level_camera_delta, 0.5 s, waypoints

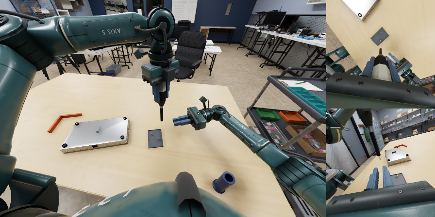R 59 376 339, -98 10 -20, -19 7 98, 13. L -6 227 328, 0 100 0, 74 0 67, 33. Base. Head 10 41. Camera 523, 0 66 76, 100 0 0

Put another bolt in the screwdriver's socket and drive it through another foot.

R457536508478536440501 L382548497500475501467 B500500500 E499500
